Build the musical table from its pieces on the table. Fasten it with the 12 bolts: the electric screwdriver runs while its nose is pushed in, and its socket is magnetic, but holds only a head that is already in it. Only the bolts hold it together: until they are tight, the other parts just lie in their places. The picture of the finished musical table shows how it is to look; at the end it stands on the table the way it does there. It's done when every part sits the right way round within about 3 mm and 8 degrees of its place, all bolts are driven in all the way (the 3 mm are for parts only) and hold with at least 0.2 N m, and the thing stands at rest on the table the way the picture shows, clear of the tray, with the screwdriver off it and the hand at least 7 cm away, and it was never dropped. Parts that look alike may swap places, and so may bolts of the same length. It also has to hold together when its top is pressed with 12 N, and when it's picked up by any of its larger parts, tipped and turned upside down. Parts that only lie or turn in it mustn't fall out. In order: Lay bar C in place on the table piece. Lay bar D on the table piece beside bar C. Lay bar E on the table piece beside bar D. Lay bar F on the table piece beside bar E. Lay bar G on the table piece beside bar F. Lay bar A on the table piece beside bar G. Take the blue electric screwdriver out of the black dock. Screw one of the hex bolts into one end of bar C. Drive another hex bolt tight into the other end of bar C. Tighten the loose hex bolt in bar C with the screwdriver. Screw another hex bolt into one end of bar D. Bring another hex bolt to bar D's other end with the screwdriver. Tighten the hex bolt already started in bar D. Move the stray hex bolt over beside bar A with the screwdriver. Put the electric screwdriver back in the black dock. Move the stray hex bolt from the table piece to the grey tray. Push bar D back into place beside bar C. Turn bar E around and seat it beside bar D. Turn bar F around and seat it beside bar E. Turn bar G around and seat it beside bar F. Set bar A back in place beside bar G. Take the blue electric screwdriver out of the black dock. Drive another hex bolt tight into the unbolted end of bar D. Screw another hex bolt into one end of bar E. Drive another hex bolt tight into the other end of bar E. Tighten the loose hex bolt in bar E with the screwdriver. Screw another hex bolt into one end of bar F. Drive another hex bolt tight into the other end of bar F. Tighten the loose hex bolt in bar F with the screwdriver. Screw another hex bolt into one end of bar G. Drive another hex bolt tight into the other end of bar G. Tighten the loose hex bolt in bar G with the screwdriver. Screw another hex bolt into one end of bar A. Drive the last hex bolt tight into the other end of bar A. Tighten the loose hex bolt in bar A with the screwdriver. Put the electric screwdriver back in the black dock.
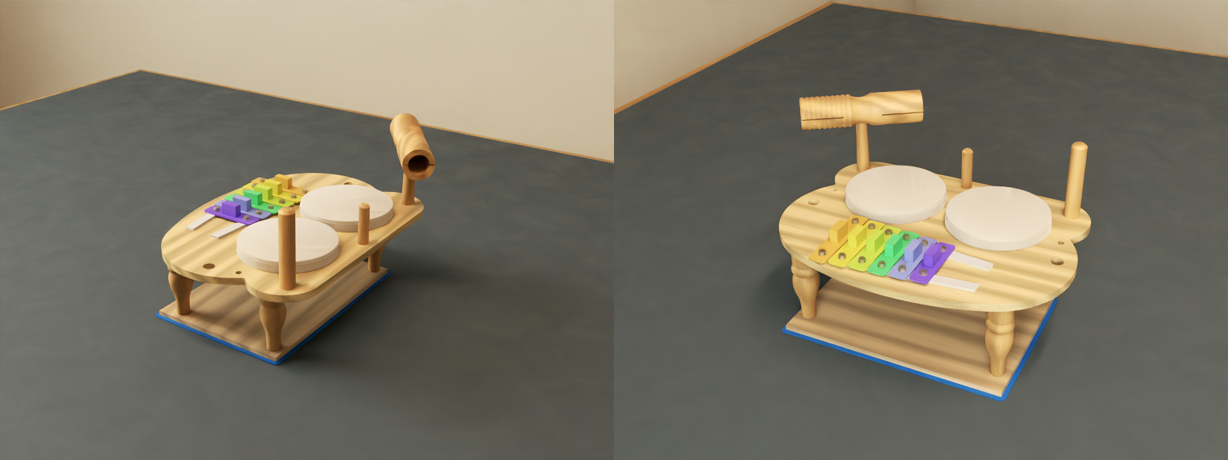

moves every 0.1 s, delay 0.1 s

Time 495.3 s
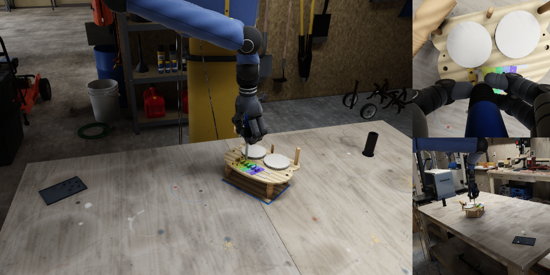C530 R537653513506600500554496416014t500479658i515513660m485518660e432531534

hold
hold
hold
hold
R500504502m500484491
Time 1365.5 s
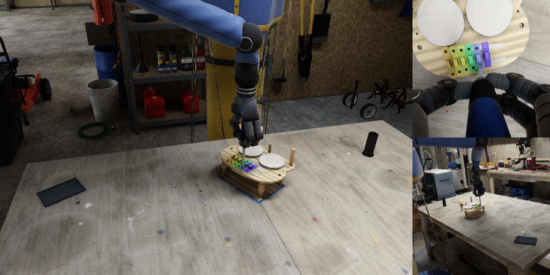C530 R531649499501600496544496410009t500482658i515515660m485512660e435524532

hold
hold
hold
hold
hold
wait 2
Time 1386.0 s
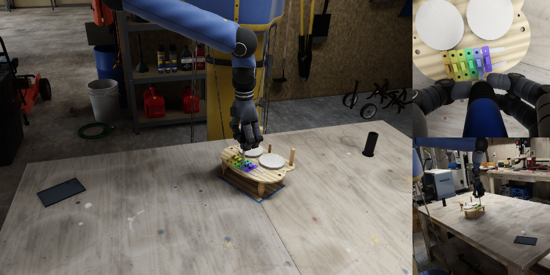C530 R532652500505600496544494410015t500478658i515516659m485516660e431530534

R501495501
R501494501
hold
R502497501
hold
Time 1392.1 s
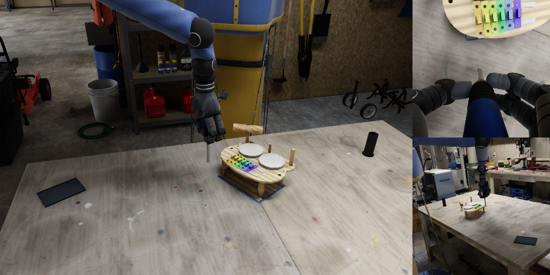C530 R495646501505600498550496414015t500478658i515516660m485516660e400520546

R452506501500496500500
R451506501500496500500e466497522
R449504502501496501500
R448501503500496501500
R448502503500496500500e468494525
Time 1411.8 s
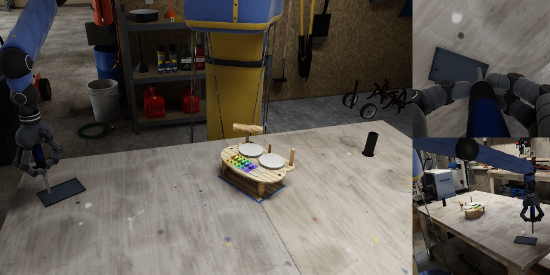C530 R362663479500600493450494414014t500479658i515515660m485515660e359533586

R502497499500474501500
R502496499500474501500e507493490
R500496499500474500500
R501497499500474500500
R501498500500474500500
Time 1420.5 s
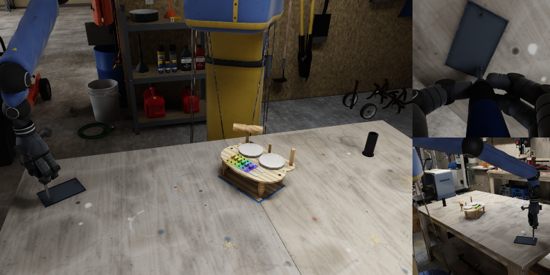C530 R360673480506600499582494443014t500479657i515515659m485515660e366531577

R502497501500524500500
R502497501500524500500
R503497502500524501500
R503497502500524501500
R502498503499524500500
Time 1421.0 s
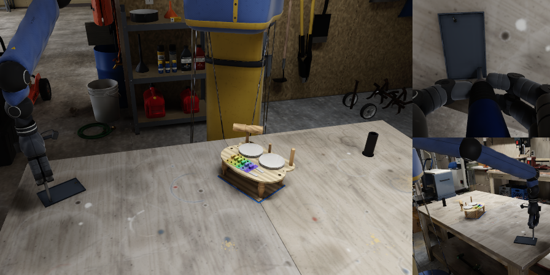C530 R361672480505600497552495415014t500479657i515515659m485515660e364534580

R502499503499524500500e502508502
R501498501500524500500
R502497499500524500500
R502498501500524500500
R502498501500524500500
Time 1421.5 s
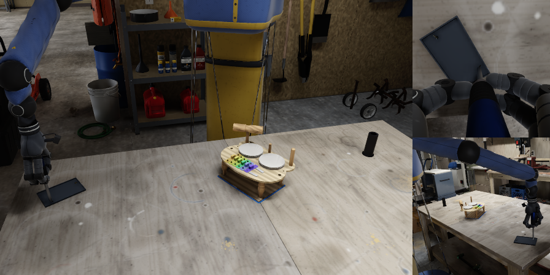C530 R361672480503600495507495400014t500479657i515515659m485515660e363538583

R501497500500524500500
R502498501500523500500
R502497500500524500500
R503497500500525501500e505507497
R503498500500524501500
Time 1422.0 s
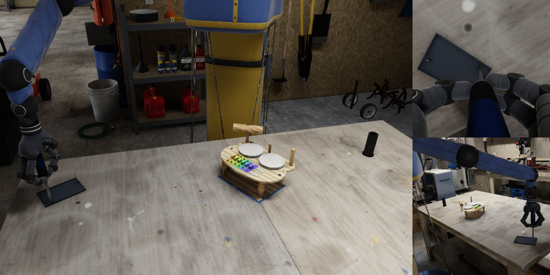C530 R361672480500600494462495408014t500479657i515515659m485515660e363542585

R502498500500524500500
R501497500500524500500
R501496499500519500500
R501496497500510500500
R501496495
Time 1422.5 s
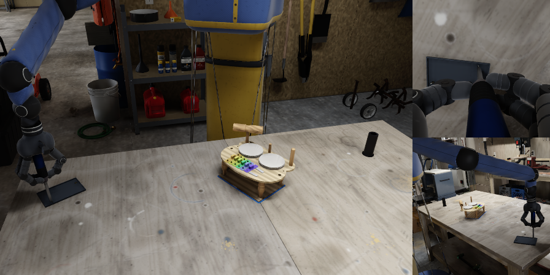C530 R361672479498600495426495433014t500479657i515515659m485515660e364546585

R501496494
R500497496499500501500
R499497498
R498497499
R500497499500500500500
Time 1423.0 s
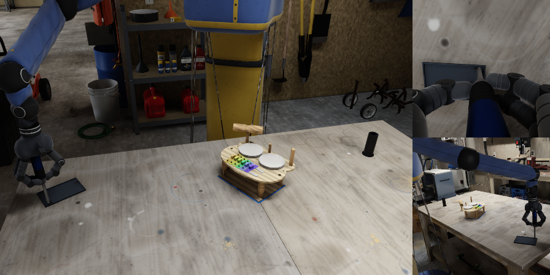C530 R360672476497600495424494435014t500479657i515515659m485515660e366546583

hold
hold
R501497501
hold
hold
R502494502500503500500
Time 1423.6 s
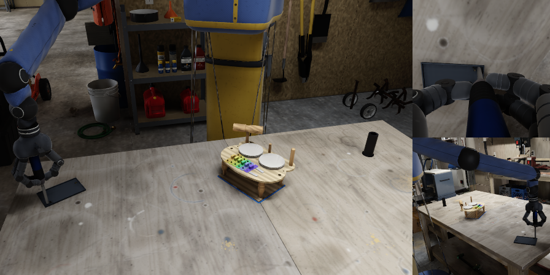C530 R360672476497600495424494435014t500479657i515515659m485515660e366546582

R501490504499506499500
R500490508495510497500e488500517
R496495514490513493500
R495498519486515491500
R496499522483518491500
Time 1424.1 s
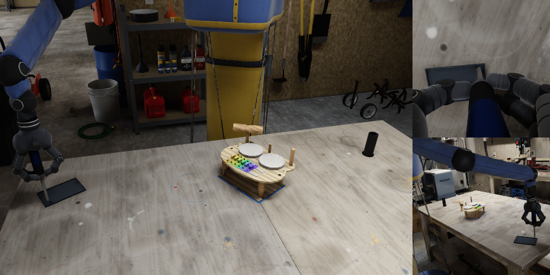C530 R359670480502599485414494450014t500479657i515515659m485515660e359546593

R499500523481519491500
R501502523480518492500
R504504522479518494500e481514570
R507506522478518495500
R510507521478518496500
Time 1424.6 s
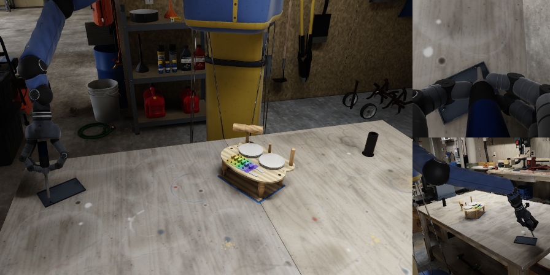C530 R359671490503587451401494484014t500479657i515515659m485515660e344553630

R511509520478518498500
R513510518478518500500
R514512517478518501500e511529528
R516514515479518503500
R517514513480517505500
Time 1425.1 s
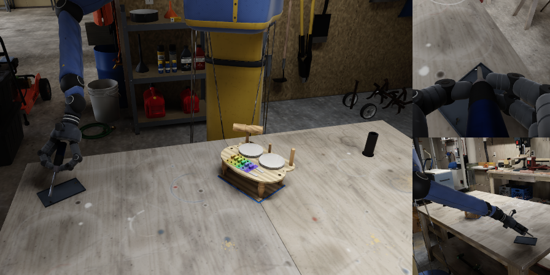C530 R364677498482563424402497520014t500479657i515515659m485515660e345564654

R516513512482517505500
R515513509484516505500
R514514506485514506500e537548487
R511512504489511506500
R508508503492508505500
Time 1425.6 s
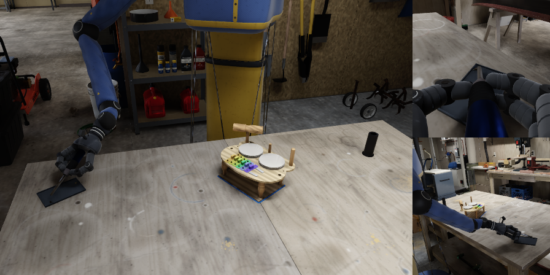C530 R370684503457538418411499546014t500479657i515515659m485515659e359587655

hold
hold
hold
hold
hold
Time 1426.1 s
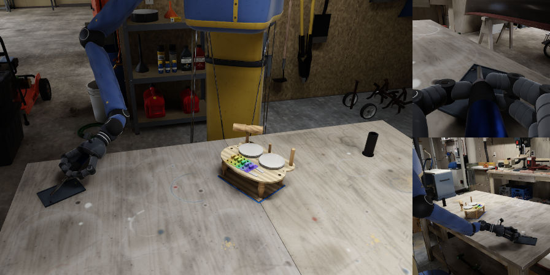C530 R371685503452532419414498550014t500479657i515515659m485515659e366594652

hold
hold
hold
hold
hold
hold
hold
hold
hold
Rm500485491
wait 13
Ri500487494
R502496500
R501488499
R499480498502498499500
R494478498508492496500
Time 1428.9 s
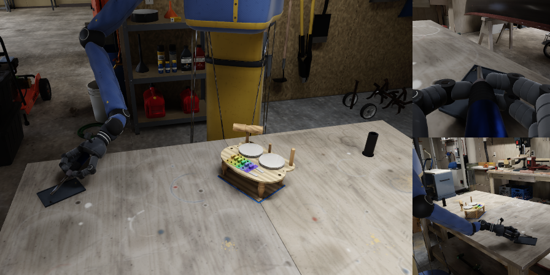C530 R371684503452532419414498551014t500479657i515515659m485515659e366594652

R490479497514487494500
R486481497517484494500e459443510
R486483496517483495500
R486483494518483495500
R488482493520482496500
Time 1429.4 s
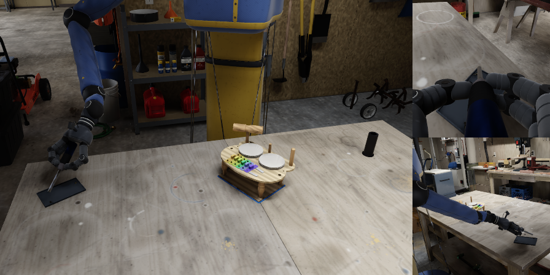C530 R366675500472553420405496530013t500479657i515515659m485515659e349572657

R489482491521482497500e484463480
R489483488522482498500
R489484486522481499500
R491484483523481501500
R494486483523482503500
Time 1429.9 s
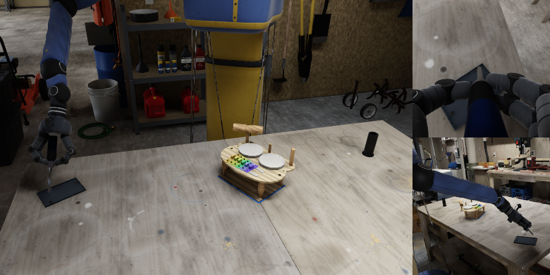C530 R360669495498579439400494496013t500479657i515515659m485515659e342555646

R498487483522482504500e513486431
R501488482522481506500
R504489481521482508500
R507492482520482509500
R509493483519482511500
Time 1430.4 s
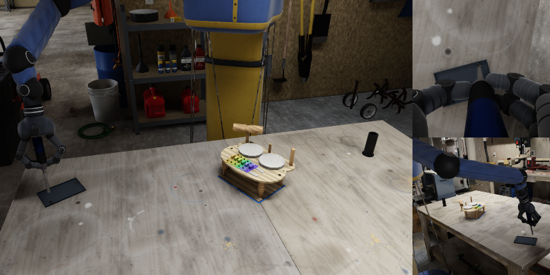C530 R359664485504597477410494457013t500479657i515515659m485515659e352547605

R508493486515480510500
R505494491510477507500
R501495497505475504500e514490476
R501496499502474502500
R500496499500473501500
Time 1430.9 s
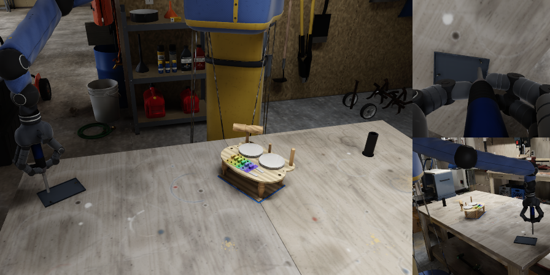C530 R361663481497600496433495426013t500479657i515515659m485515659e361542588

R502498499500474501500
R502498499500474501500
R501498498501473500500e504493491
R500498499501474500500
R501496499500474500500
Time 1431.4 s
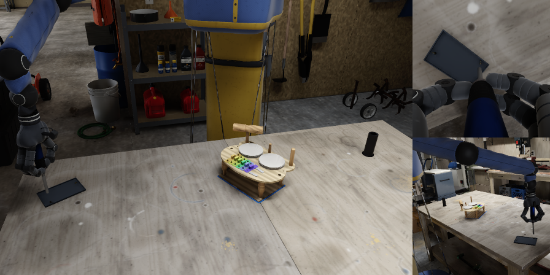C530 R361663480498600495479495402013t500479657i515515659m485515659e361538586

R501496499500473500500
R501497500500473500500
R501497500500473500500e507494490
R501497499500474500500
R501497499500474500500
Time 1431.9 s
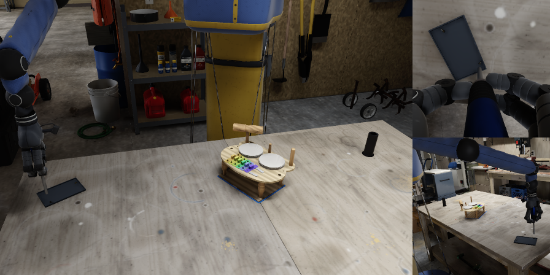C530 R361663479501600495530495405013t500479657i515515659m485515659e361534584

R501498500500474500500
R500496498500474500500
R501497499500473501500
R502497499500473500500m500486492e510493486
R502497500500474500500
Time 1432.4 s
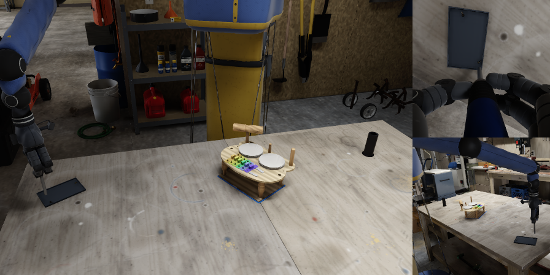C530 R360663478503600496573495432013t500479657i515515659m485515659e363530580

R501496498500476500500
R501497499500479500500
R501500499500485501500
R500504497500492501500
R500505498500497500500
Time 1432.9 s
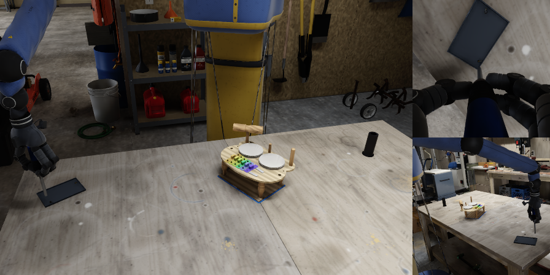C530 R360664476505600498594495467013t500479657i515515659m485515659e365527576

hold
hold
hold
hold
hold
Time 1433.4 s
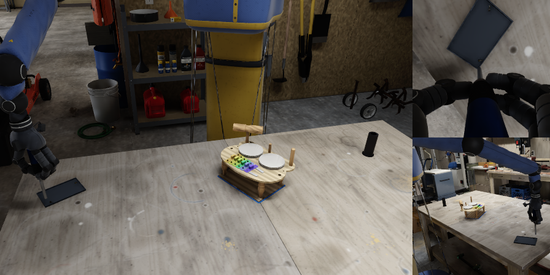C530 R360666476505600498595495470013t500479657i515515659m485515659e367528575

hold
hold
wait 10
R502499502
R502501504
R503502505
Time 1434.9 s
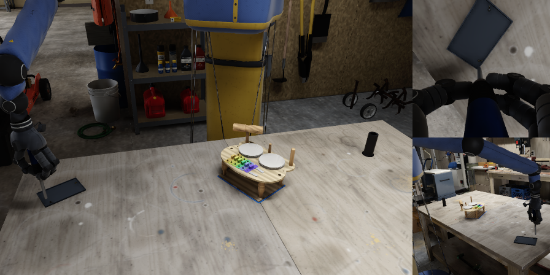C530 R360666476505600498595495470013t500479657i515515659m485515659e367528575

R503501505
R503501505
R502501505
R502502504
R502502504
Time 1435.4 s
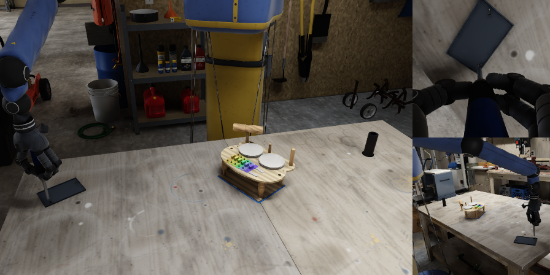C530 R361668478505600498595495470013t500479657i515515659m485515659e366529577

R502502503
R502501502
R502501502
R502501502
R501501501
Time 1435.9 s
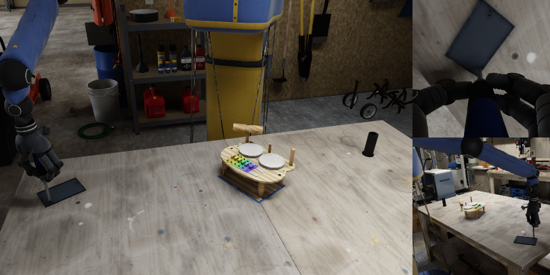C530 R361671479505600498595495470013t500479657i515515659m485515659e366530577

R501500501
hold
R502499502
R501499501
R501499501
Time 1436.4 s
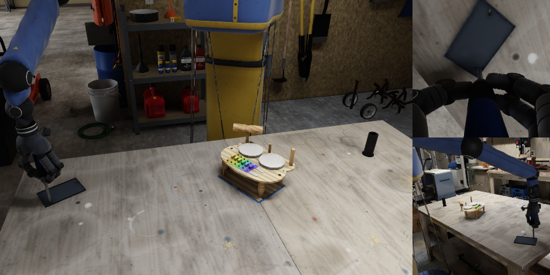C530 R361672479505600498595495470013t500479657i515515659m485515659e366531577

R501499501
R501499501
R502499501
hold
R501497501m500486493
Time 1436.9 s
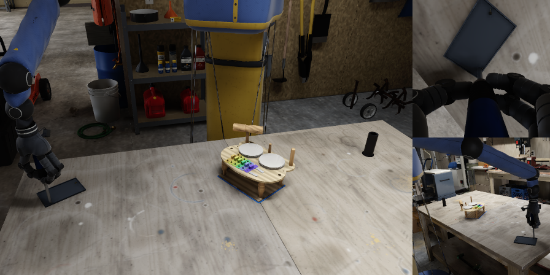C530 R361673479505600498595495470013t500479657i515515659m485515659e366532577

R501496501
hold
Rt500516491
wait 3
R501497501
hold
hold
R501498501
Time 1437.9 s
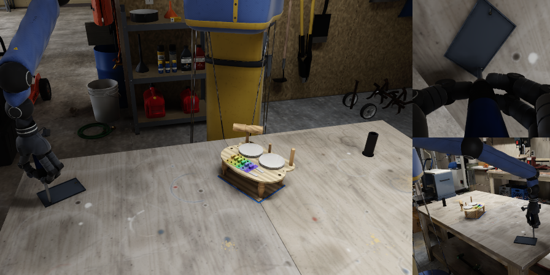C530 R361672479505600498595495470013t500479657i515515659m485515659e366532577

R500499504
R499498506500502500500
R500498505500508500500
R502498504500514500500
R502498502501520499500
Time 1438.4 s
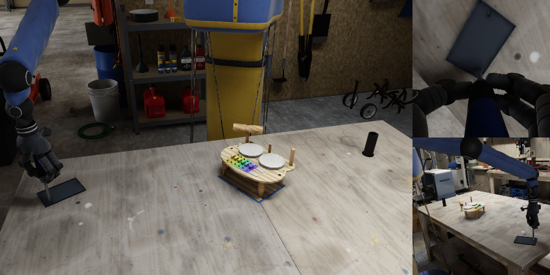C530 R361672480505600498592495462013t500479657i515515659m485515659e365532578

R501498501501524499500
R502498500500525500500
R502498501500524500500i500487493
R501498501500525499500
R501498500500525499500
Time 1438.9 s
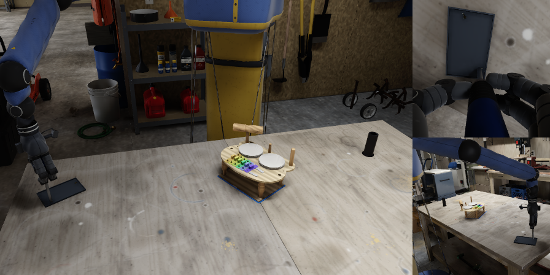C530 R361672480505600496566494426013t500479657i515515659m485515659e364536581

R502498500500525500500e505508497
R502497499501524500500
R502497500500524500500
R502498500500525500500
R501498500500525500500
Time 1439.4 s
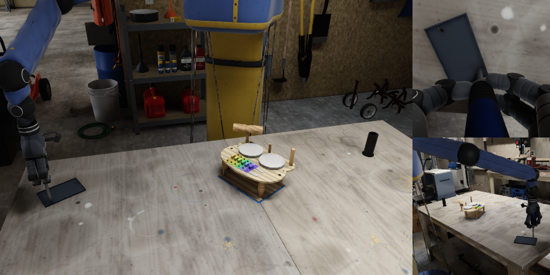C530 R361672480503600495524495403013t500479657i515515659m485515659e364540583

R502498499500524500500
R502498500500524500500
R502498500500524500500
R502497499500525500500e507507494
R502497499500525500500
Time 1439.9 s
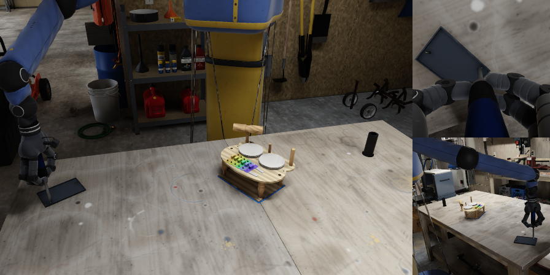C530 R361672479501600495477495403013t500479657i515515659m485515659e364545585

R502497499500525500500
R501498499501522500500
R501497499500515500500
R500496498500508500500
R499497497500503500500
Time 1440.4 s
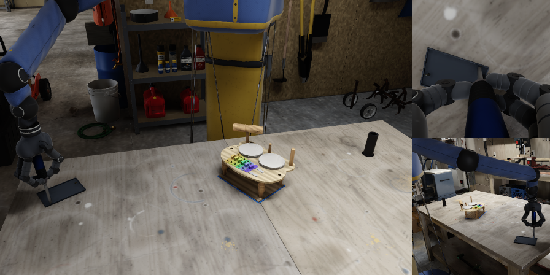C530 R361672478500600495442496418013t500479657i515515659m485515659e366547584

R500497496
R499497497
R499496497
hold
hold
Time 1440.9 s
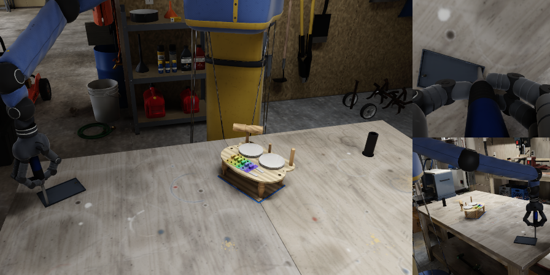C530 R360672476500600495441496419013t500479657i515515659m485515659e368547582

hold
hold
hold
hold
R502496501500502500500
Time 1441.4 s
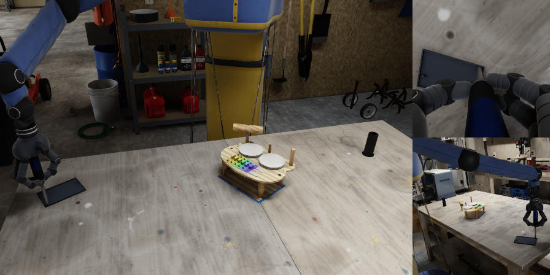C530 R360672476500600495441496419013t500479657i515515659m485515659e368547582

R502491502500505500500
R502488504500510500500
R502490505500516500500
R502494507498519499500e496504507
R500497511494520496500
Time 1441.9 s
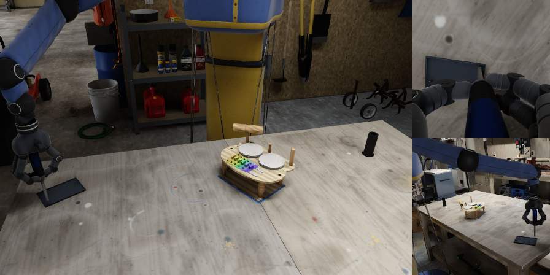C530 R360669477499600495427496432013t500479657i515515659m485515659e366547584

R496498515490520493500
R494500519487518491500
R495500521484517491500
R498502521482516492500
R501504520481517493500
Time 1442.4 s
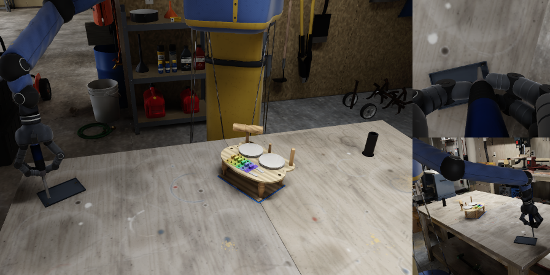C530 R358670485506596473408496462013t500479657i515515659m485515659e353553609

R504505519481517494500e484513564
R505506518481516495500
R506507518480516496500
R510509518479517498500
R512510518479517499500
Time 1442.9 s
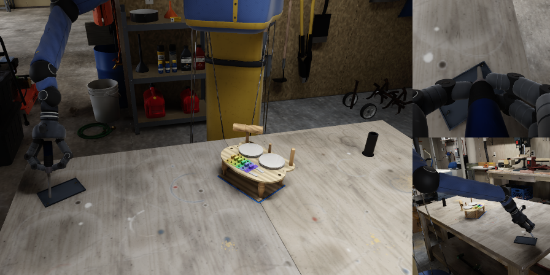C530 R360674494498579438400496498013t500480657i515515659m485515659e345562648

R515510517480517501500
R514510515480517502500e514529526
R516513513480517503500
R516513511481517505500
R517515511482516506500
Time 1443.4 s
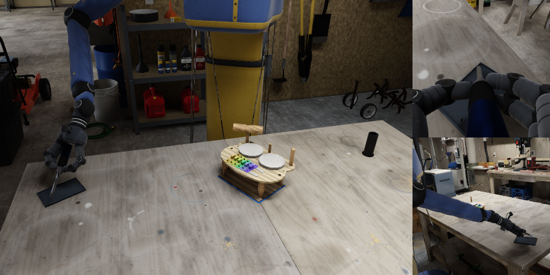C530 R366679500477556420404498527013t500480657i515515659m485515659e350574660

R515513509484515507500i500487494
R513512506487513506500e536543490
R510509503490510505500t500515492
R507506502493507504500
R505503502496504503500
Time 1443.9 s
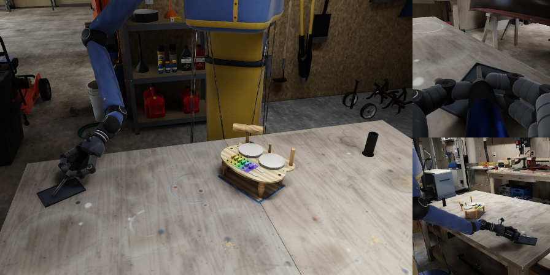C530 R371686503455535418412500548013t500480657i515515659m485515659e366596658

hold
hold
hold
hold
hold
